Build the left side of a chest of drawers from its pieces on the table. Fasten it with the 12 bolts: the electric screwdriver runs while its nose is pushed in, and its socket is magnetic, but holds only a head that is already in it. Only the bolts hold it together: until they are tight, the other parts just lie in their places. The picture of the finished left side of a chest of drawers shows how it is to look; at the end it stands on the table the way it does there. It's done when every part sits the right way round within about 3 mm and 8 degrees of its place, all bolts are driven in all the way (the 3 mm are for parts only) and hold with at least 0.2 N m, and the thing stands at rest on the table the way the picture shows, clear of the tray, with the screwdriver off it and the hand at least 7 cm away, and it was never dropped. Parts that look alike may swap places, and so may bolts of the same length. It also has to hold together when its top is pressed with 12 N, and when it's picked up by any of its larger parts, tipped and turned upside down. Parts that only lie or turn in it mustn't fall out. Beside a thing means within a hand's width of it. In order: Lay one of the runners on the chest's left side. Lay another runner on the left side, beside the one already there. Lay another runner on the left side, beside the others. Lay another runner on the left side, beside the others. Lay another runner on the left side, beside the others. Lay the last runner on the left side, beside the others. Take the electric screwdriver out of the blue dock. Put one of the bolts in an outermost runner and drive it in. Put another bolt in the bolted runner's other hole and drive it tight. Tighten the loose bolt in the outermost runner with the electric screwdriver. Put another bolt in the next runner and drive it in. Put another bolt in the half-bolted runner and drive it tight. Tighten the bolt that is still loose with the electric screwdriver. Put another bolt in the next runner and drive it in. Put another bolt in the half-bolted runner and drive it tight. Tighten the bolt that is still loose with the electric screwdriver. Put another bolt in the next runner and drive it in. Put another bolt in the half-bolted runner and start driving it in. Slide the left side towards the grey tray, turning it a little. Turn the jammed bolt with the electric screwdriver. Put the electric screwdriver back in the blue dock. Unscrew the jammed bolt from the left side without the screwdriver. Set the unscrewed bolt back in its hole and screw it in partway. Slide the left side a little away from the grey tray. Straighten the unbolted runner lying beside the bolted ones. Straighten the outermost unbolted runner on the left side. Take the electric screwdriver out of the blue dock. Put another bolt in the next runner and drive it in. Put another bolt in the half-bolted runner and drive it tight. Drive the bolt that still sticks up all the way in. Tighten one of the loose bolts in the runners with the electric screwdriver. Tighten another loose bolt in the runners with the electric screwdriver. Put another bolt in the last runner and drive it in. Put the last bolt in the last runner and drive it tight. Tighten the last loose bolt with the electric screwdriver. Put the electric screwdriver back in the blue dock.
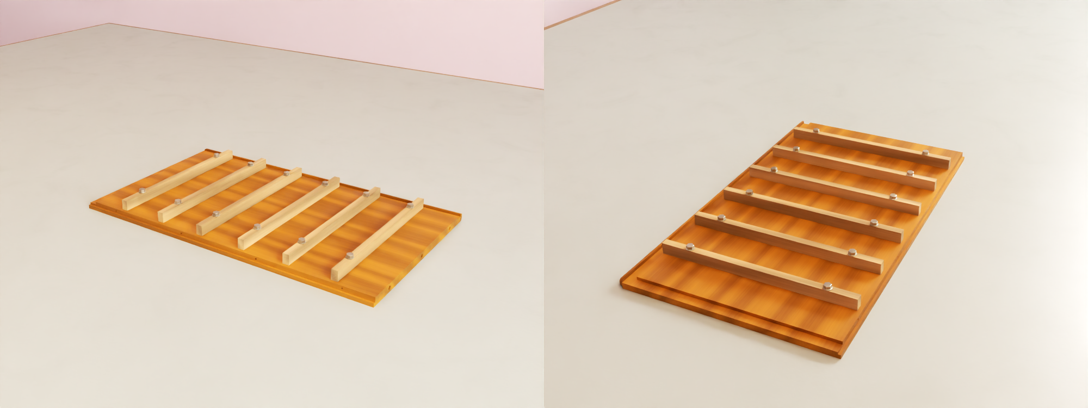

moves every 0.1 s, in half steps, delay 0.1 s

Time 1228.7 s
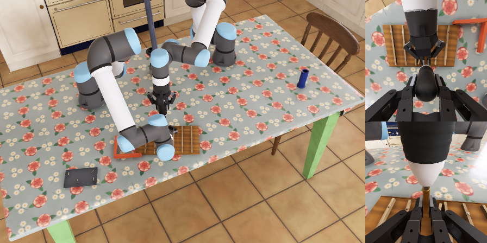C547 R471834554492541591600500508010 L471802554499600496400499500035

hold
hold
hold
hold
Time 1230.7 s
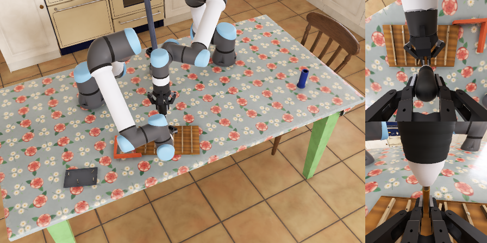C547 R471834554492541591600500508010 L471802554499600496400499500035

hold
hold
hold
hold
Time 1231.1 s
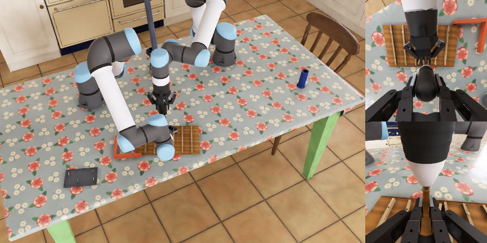C547 R471834554492541591600500508010 L471802554499600496400499500035

hold
hold
hold
hold
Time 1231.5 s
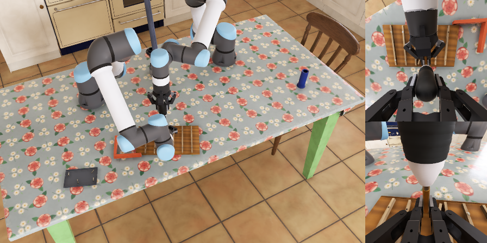C547 R471834554492541591600500508010 L471802554499600496400499500035

hold
hold
hold
hold
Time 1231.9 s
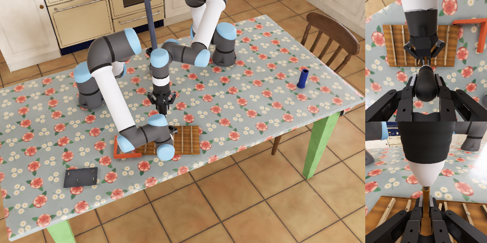C547 R471834554492541591600500508010 L471802554499600496400499500035

hold
hold
hold
hold
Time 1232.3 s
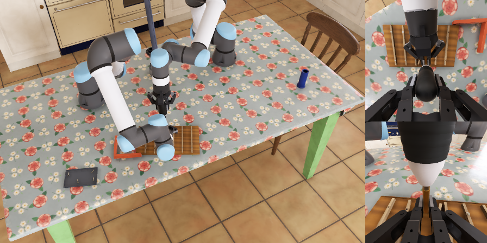C547 R471834554492541591600500508010 L471802554500600496400500500035

hold
hold
hold
hold
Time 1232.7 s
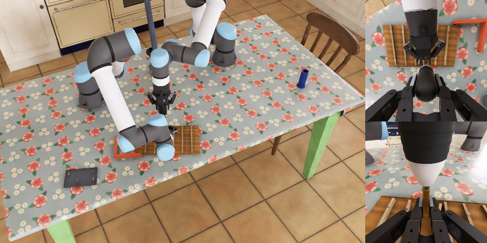C547 R471834554492541591600500508010 L471802554500600496400500500035

hold
hold
hold
hold
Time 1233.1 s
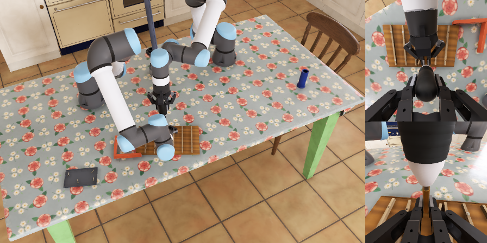C547 R471834554492541591600500508010 L471802554500600496400500500035

hold
hold
hold
R503502499500500500514 L500500500
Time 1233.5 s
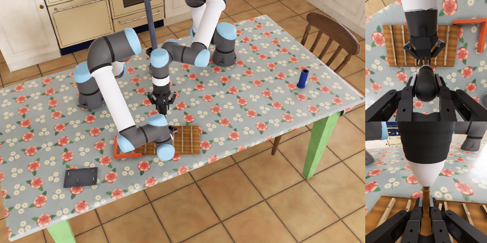C547 R471834554492541591600500508010 L471802554500600496400500500035

R503502499500500500511
hold
R500500500
hold
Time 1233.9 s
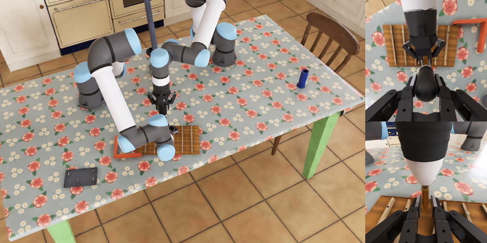C547 R472835554492541591600500508021 L471802554500600495400500500035

hold
R500500500500502500500
R500500500500524500500
R500500500498550499500
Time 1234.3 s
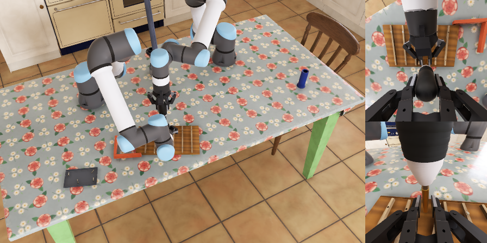C547 R472835554495541591600500506021 L471802554500600496400500500035

R500500500498566499500
R500500500500570500500 L500500500
R498498499500572500500
R500498500498570499500
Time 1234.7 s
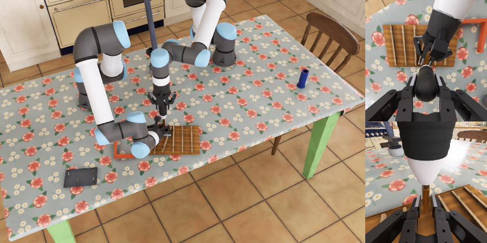C547 R472835554537541583591500459021 L471802554499600496400499500035

R501500498498570499500
R501500498498572499500
R500498500498566499500
R499498502497558501500
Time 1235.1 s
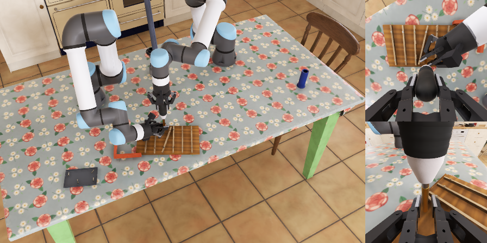C547 R472835554573541554559500419021 L471802554500600496400500500035

R498498499497552501500
R500498500498546499500
R499500502501540498500
R499498502501536498500
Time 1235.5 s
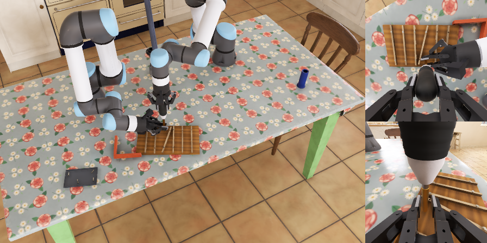C547 R472835554587542525527500404021 L471802554500600496400500500035

R499500502499536497500
R501500503499536497500
R501500503500536496500
R502500501500536496500
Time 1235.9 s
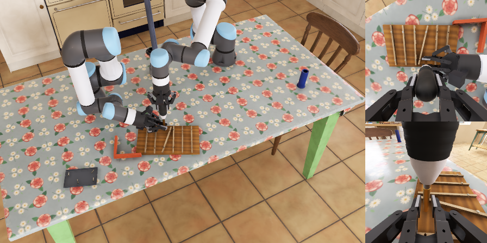C547 R471835554590543501501499400021 L471802554500600495400500500035

R500500500500532496500
R500498500500518496500
R501500498500506496479
hold
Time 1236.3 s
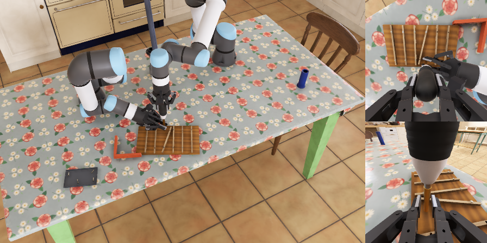C547 R471834554590542484483500401021 L471802554500600496400500500035

R500500500
hold
L499502497
hold
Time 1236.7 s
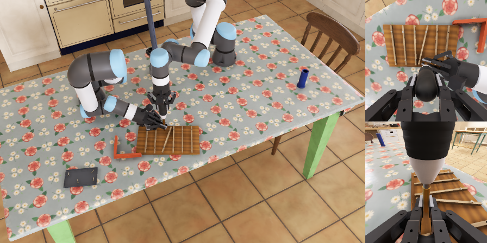C547 R471835554590541485483501401010 L471802554500600495400500500035

hold
hold
hold
hold
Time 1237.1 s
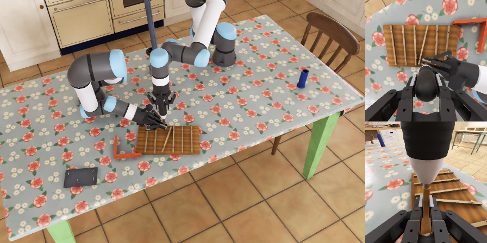C547 R471835554590541485483501401010 L471802554500600496400500500035

hold
hold
hold
R500500500496494500500
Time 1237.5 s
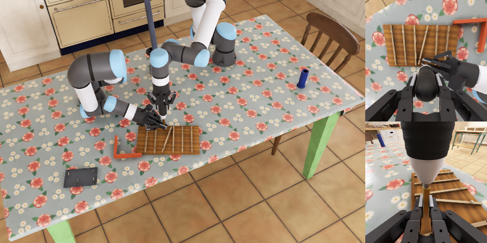C547 R471835554590541485483501401010 L471802554500600496400500500035

R500500500496490500500
R500500500497488501500
R500500500497488501500
R500500500497486501500
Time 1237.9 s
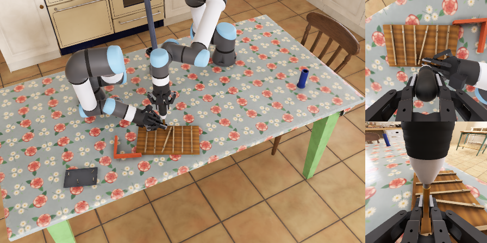C547 R471835554591541492490501400010 L471802554500600496400500500035

R500500500497486501500
R500500500497488503500
R500500500497488503500
R500500500497488501500
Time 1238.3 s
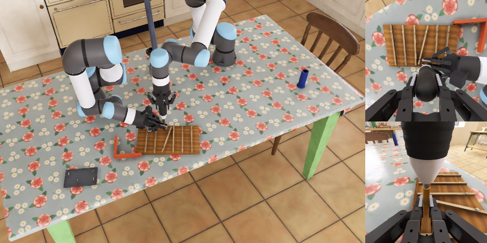C547 R471835554591540501500501400010 L471802554500600496400500500035

R500500500495488502500
R500500500495488502500
R500500500495486502500
R498500499495486502500
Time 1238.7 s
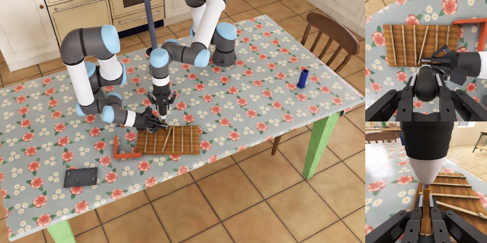C547 R472835554591540510510502401009 L471802554500600496400500500035

R498500499495488502500
R500500500496488500500
R500500500495488502500
R498500499495488502500
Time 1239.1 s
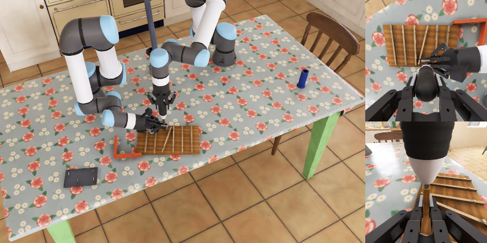C547 R472835554590540519520501402009 L471802554500600495400500500035

R498500499496488500500
R498500499495486502500
R498498499495486502500
R498498499496488500500
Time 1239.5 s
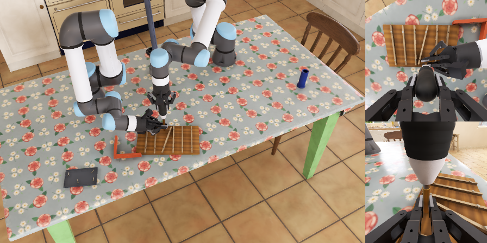C547 R472835554587541528530501405010 L471802554500600496400500500035

R498498499496488500500
R500500500497488501500
R500498500497488501500
R500500500496488500500
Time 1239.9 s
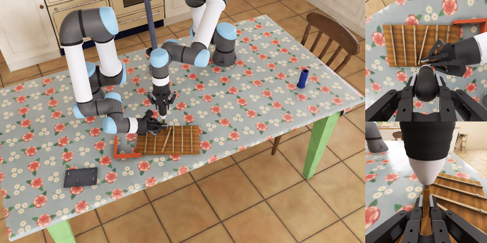C547 R472835554584541536539501408010 L471802554500600496400500500035

R500500500496486500500
R500500500496486500500
R500500500496488498500
R500500500496488498500
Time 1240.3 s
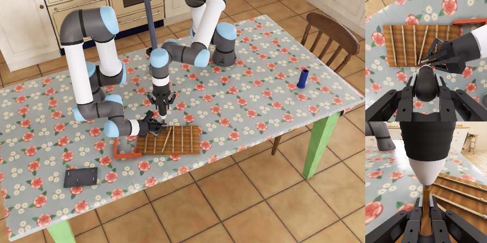C547 R471835554580541544547501412009 L471802554500600495400500500035

R500500500496486500500
R501500498496486500500
R501500498496488498500
R500500500496488498500
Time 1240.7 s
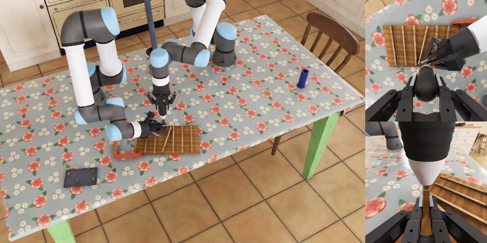C547 R471835554575541552556501417009 L471802554500600496400500500035

R500498500496488498500
R500498500496486498500
R500498500496486498500
R501498498496488498500
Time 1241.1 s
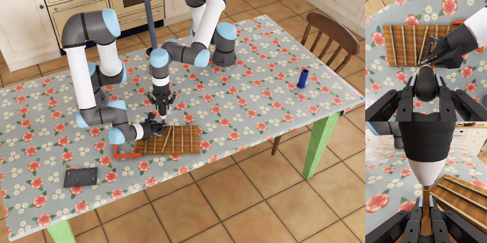C547 R471834554570541559564501423009 L471802554500600496400500500035

R501498498496488498500
R500500500496488498500
R500500500498488499500
R500500500498486499500
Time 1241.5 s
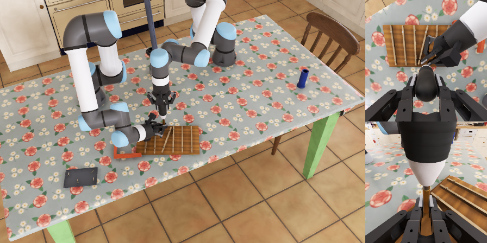C547 R472834554564541565571501429010 L471802554500600496400500500035

R500500500499486497500
R500500500499488497500
R500500500498488499500
R501500498498486499500
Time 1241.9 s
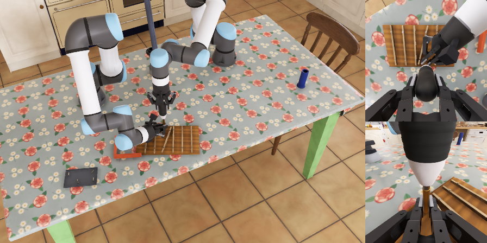C547 R472834554557541571578501437010 L471802554500600496400500500035

R501500498498486499500
R501500498496488498500
R501500498496488498500
R501500498498488499500
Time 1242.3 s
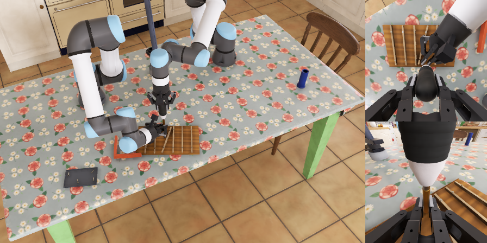C547 R471834554550541576583501445009 L471802554500600496400500500035

R501500498499486497500
R501500498499486497500
R501500498498488499500
R501500498498488499500
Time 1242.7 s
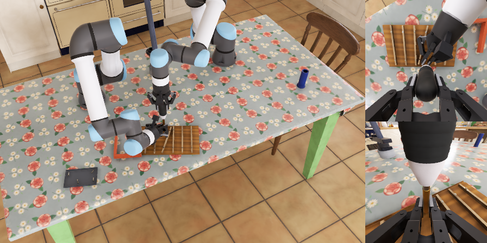C547 R471834554542541581589501454009 L471802554500600496400500500035

R500500500499488497500
R501500498499488497500
R500500500498488499500
R500500500498488499500
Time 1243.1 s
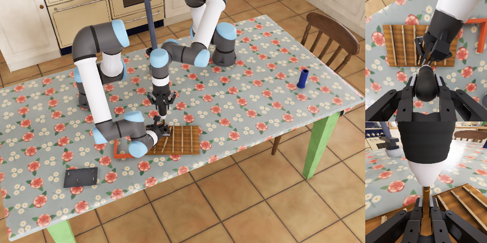C547 R471834554534541585593501463009 L471802554500600496400500500035

R501500498498488499500
R501500498499486497500
R503500499499486497500
R503500499498488499500
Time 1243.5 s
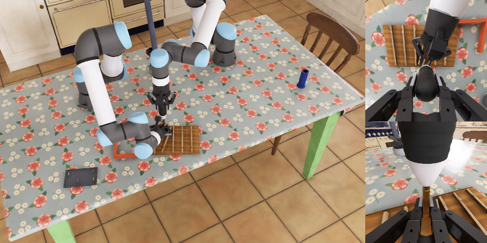C547 R471834554525541587596500472010 L471802554500600496400500500035

R502500501498488499500
R502500501499488497500
R502500501499488497500
R502500501500486500500
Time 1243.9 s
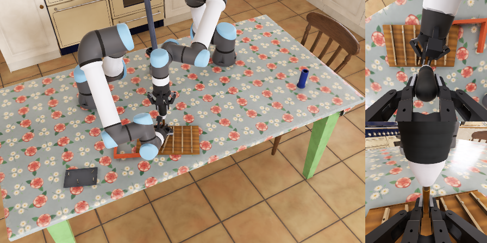C547 R471834554517541589598500481009 L471802554500600496400500500035

R502500501500486500500
R502500501499488497500
R503500499499488497500
R503500499500488500500
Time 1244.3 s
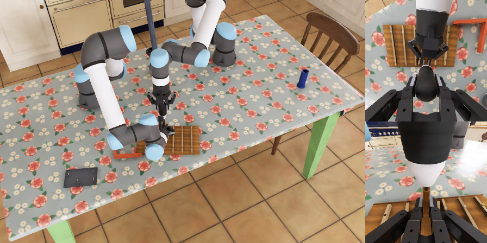C547 R471834554508541591600500491009 L471802554500600496400500500035

R503500499500488500500
R501500498500488500500
R503500499498486499500
R503500499499486497500
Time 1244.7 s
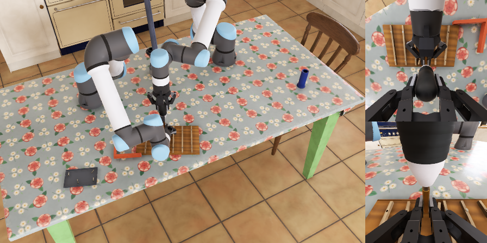C547 R471834554499541591600501501009 L471802554500600496400500500035

R503500499501488498500
R503500499500488500500
R502500501500488500500
R502500501500488500500
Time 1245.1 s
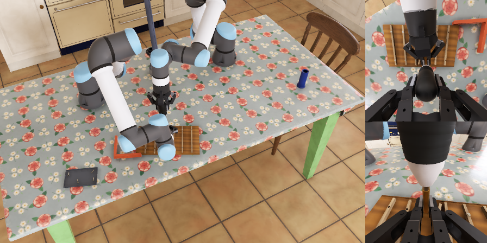C547 R471834554490542590599500511010 L471802554500600496400500500035

R502500501500488500500
R502500501500488500500
R502500501500488500500
R502500501500492500500
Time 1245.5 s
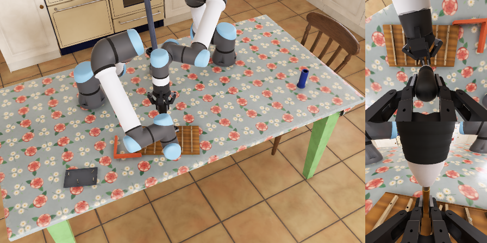C547 R471834554482542589598500520010 L471802554500600496400500500035

hold
hold
hold
hold
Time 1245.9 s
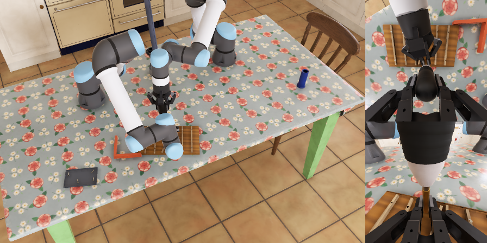C547 R471834554479542589597500523009 L471802554500600496400500500035

hold
R502500501500500500514 L499500502
R502500501500500500511
hold
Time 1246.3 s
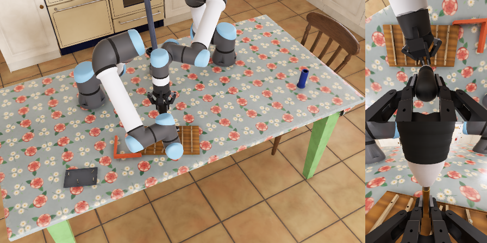C547 R471834554479542589597500523021 L471802554500600495400500500035

hold
hold
hold
R500500500500512500500
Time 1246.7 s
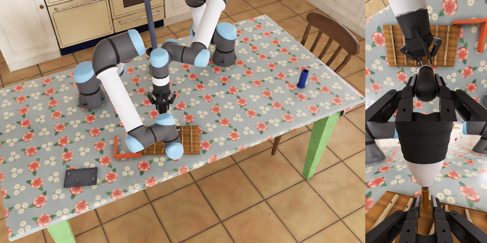C547 R472834554479542589597500523021 L471802554500600495400500500035

R500500500500538500500
R501500498500558500500
R501500498500566500500
R500500500498566499500
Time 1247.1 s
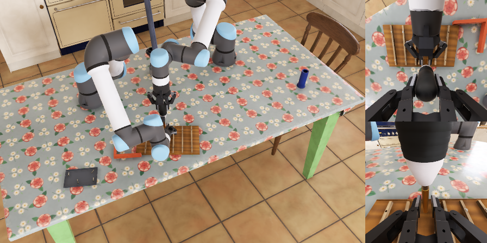C547 R472835554507541591600500493021 L471802554500600495400500500035

R500498500498566499500
R499498497498568499500
R499498497498568499500
R500498500498568499500
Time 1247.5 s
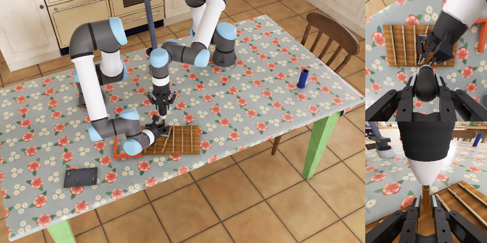C547 R472835554549541577584500446021 L471802554500600495400500500035

R500500500498568499500
R500500500498564499500
R500498500500558500500
R500498500500552500500
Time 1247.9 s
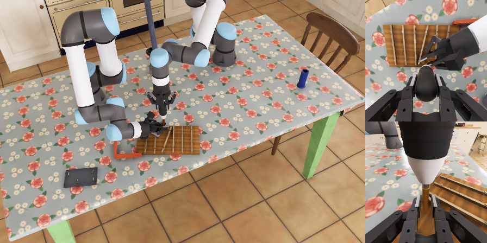C547 R472835554578541546551500414021 L471802554500600495400500500035

R499498502498546499500
R499500502498540499500
R500500500499538497500
R500500500499536497500
